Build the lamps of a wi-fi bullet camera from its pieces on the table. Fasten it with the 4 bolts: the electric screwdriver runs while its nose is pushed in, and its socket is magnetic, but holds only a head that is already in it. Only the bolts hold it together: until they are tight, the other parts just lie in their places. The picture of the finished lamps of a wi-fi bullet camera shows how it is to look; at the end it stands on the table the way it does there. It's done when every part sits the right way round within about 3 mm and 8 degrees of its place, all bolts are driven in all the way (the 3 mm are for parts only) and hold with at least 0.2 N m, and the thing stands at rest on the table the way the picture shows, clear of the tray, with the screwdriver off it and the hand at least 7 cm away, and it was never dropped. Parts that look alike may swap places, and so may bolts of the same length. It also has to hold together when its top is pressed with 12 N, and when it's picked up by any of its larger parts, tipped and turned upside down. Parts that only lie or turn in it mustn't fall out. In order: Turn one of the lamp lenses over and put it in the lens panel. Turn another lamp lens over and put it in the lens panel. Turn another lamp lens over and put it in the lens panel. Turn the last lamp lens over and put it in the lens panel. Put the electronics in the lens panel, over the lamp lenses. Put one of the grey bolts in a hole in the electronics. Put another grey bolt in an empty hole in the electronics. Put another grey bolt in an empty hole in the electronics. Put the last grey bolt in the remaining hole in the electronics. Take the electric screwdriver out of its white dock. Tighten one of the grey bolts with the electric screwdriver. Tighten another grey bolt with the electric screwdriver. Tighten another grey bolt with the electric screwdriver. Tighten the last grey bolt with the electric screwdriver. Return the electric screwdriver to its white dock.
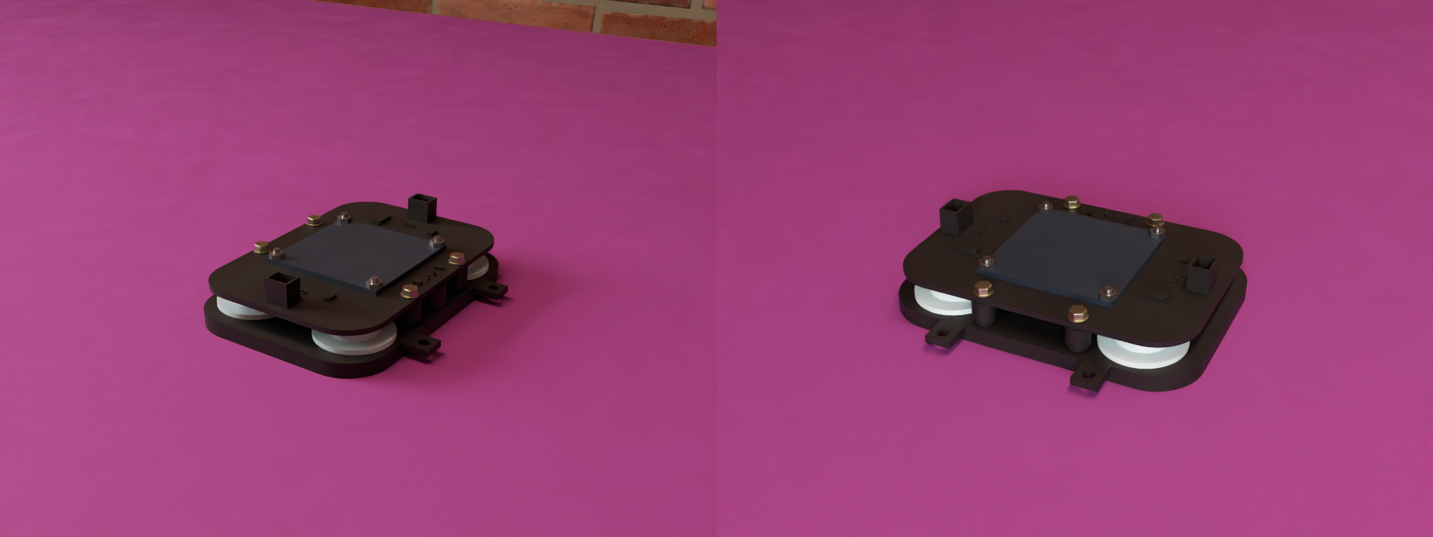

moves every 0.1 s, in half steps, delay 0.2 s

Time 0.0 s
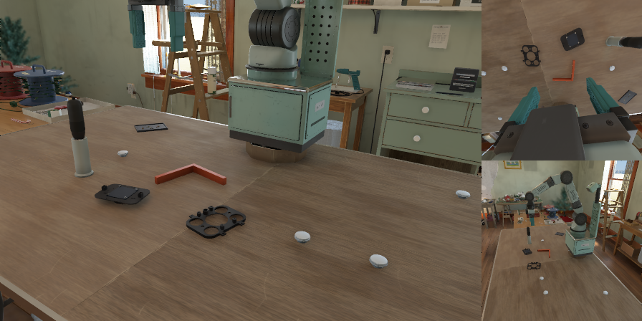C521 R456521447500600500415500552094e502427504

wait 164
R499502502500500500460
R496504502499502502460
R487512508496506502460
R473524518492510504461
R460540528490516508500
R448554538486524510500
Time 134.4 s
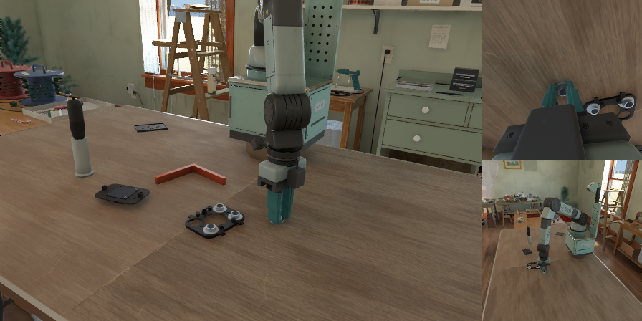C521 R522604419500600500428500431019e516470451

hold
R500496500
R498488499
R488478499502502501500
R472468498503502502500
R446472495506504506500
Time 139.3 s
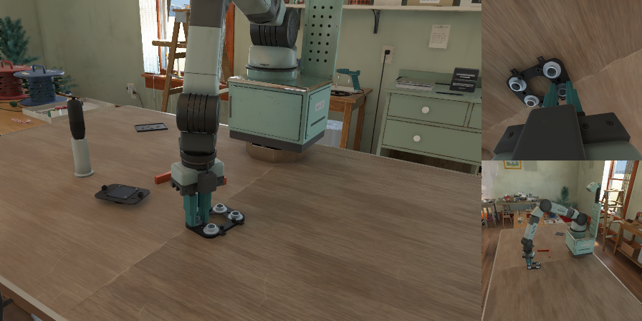C521 R479604414496600504419499441019e489476455

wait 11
R500502500500500500514
R500502500500500500505
hold
hold
hold
hold
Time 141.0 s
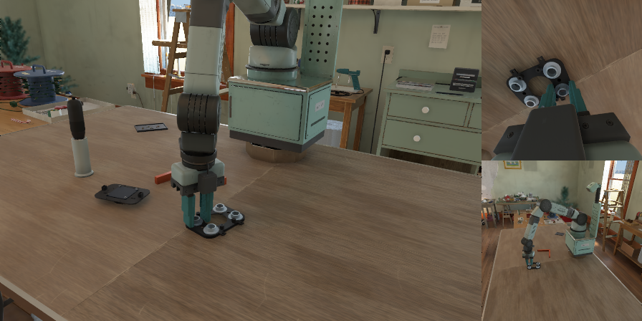C521 R479604414496600504419499441026e489476455

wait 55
R500498500
R500492500
R500484500
R492474504500496500500
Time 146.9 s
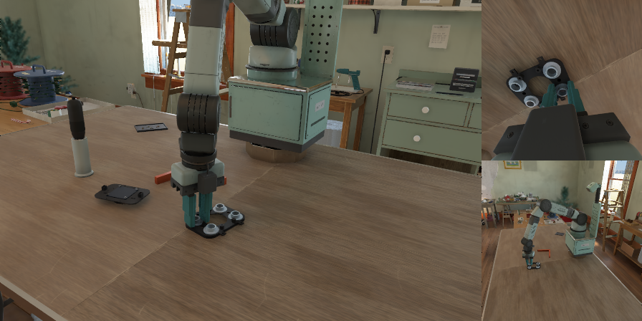C521 R479603414496600504419499441024e489476455

R482466512500492500500
R466474523498484499500
R447484532499476497540
R433494542499468497540
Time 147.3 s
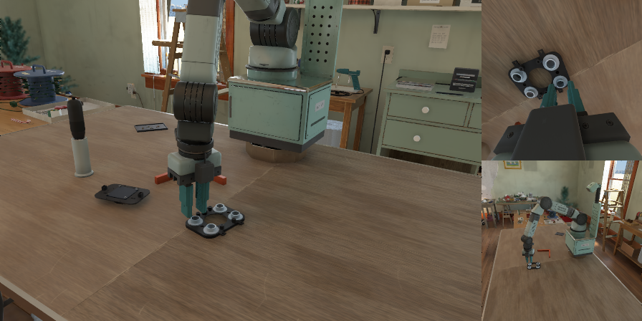C521 R475598417496600503423499436024e487471459

R427496545498464496540
R421496551498462496540
R421496551499462497540
R421496551499462497532
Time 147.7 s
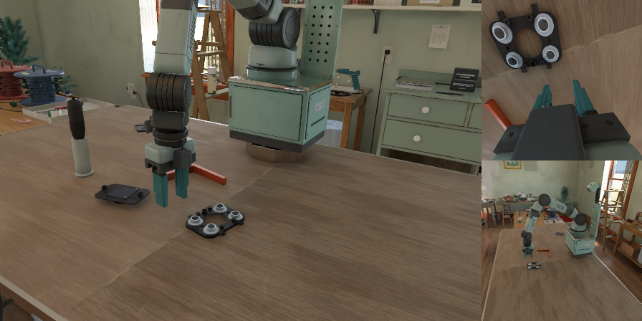C521 R460596426498600501441500419058e473469468

R425498548499464497500
R437498540498470499500
R457500529498478499500
R475502517498488499500
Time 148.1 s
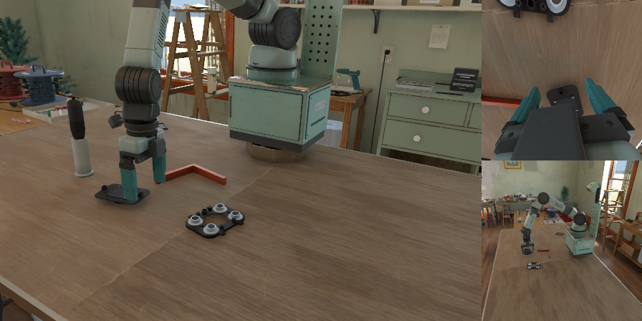C521 R445596436499600500463500407090e461470480

R487506508500494500500
R496510502
R499512502
hold
